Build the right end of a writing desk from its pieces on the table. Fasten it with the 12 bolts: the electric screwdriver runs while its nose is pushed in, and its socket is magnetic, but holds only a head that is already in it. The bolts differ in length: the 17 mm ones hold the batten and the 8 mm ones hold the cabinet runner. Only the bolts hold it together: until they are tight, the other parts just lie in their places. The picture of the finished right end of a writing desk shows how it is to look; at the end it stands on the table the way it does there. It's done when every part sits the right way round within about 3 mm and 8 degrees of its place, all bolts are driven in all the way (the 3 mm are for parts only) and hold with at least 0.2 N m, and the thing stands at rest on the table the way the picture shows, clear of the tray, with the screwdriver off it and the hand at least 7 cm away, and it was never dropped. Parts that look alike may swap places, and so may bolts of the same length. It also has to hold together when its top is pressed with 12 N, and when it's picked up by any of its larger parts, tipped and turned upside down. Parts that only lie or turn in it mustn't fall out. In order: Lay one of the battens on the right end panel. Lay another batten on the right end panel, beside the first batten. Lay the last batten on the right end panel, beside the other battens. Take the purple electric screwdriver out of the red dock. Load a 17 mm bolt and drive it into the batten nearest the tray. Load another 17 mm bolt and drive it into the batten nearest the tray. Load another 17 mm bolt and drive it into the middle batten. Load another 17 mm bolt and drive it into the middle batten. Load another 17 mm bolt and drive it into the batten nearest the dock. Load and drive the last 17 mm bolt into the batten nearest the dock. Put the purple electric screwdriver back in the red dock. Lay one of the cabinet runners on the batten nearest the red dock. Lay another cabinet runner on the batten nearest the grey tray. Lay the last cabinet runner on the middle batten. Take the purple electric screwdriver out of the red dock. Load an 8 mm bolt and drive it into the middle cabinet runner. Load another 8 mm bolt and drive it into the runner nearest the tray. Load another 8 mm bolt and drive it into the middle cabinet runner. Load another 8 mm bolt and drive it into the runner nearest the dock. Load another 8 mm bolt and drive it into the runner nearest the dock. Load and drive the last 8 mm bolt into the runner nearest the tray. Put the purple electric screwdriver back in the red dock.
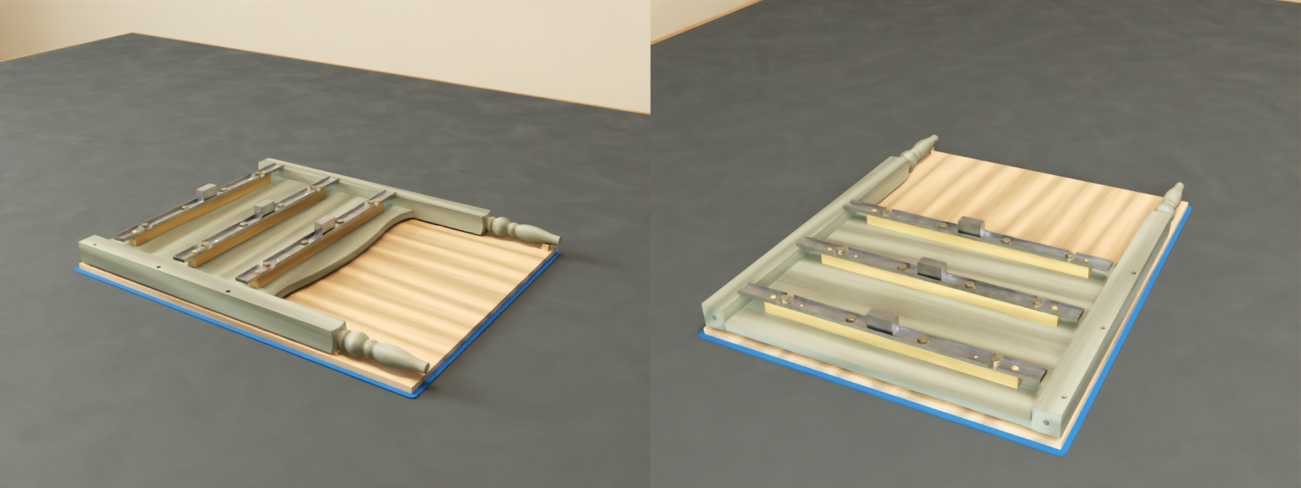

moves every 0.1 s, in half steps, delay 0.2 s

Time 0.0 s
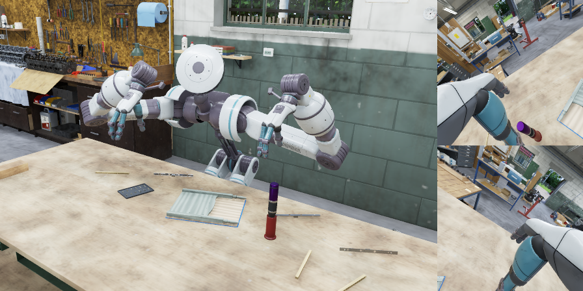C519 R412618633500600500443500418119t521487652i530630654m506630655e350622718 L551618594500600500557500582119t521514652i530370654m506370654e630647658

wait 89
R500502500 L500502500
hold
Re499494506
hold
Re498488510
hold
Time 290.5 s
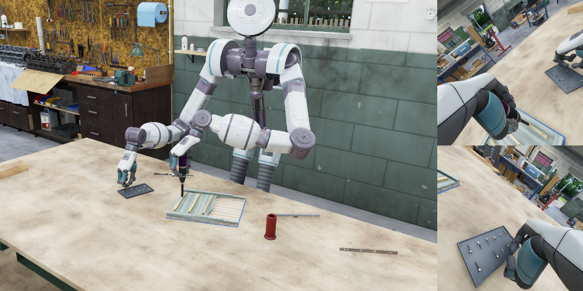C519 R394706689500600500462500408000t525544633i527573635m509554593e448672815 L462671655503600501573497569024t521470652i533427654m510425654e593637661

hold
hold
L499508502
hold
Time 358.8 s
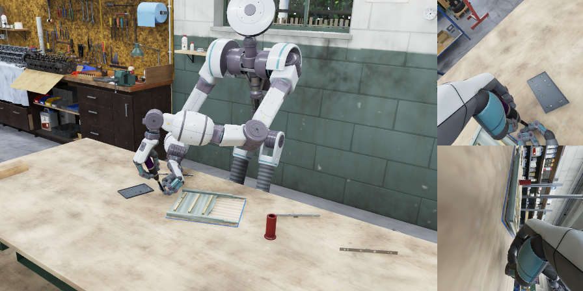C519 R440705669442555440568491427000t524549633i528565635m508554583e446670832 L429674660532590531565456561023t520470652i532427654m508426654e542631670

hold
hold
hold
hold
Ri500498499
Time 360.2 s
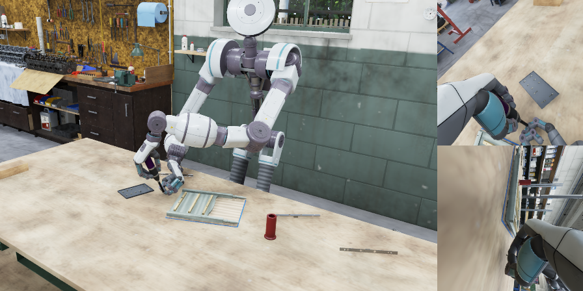C519 R440705669442555440568491427000t524549633i528565635m508554583e447670833 L429674660532590529584459536023t520470652i532427654m508426654e545633669

L496500505513534510500
L497500503513534510500
L498500499513532510500
L501498498512532512500t504463487
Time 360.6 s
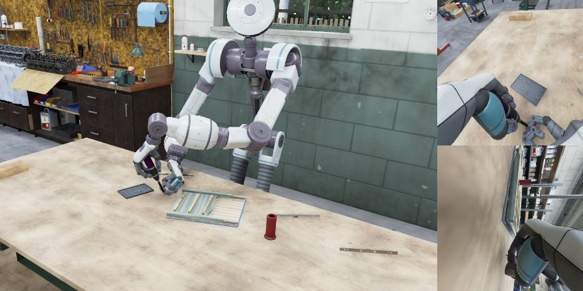C519 R440705669442555440568491427000t524549633i528564635m508554583e447670833 L429674661532590528592463513023t519470652i532427654m508426654e545632669

L503498499512532512500
L504498500510534511500
L504498502
L502496501498494499500
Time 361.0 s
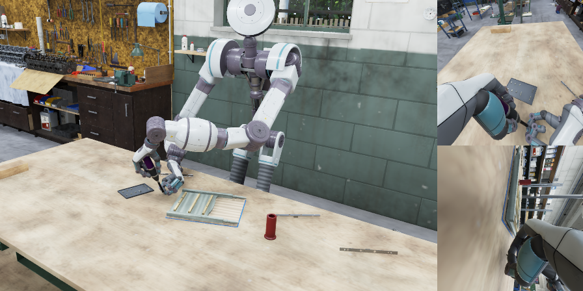C519 R440705669442555440568491427000t524549633i528565635m508554583e446670832 L429674661532591528594472484023t519470652i532427654m508426654e542631670

L500498500493474492500
L500498500490466489500
L500500500490464489500t505463487
L500502500490464489500
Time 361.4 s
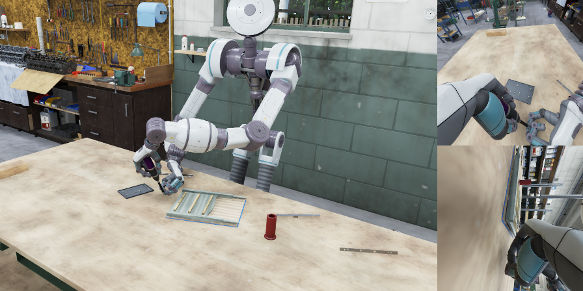C519 R440705669442555439568491427000t524549633i528565635m508554583e447670833 L429674661532591528595470490023t519470652i532427654m508426654e544632670

L500502500490466489500
L500500500490466489500
L500500500490464489500
L500502500488464488500
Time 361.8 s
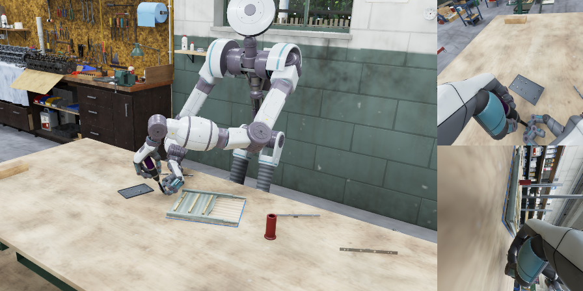C519 R440705669442555440568491427000t524549633i528565635m508554583e447670833 L429674661532590529591462516023t519470652i532427654m508426654e545633670

L500502500488466488500
L500500500490466489500
Rt499502499 L500500500490466489500
L502502501488466488500
